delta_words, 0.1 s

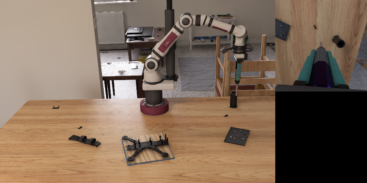R 504 613 1602, 0 100 -1, 11 1 99, 28. Camera 830, -2 38 92, 100 6 0

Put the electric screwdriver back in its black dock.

R right 8 up 1 away 51 ccw 7 close 28
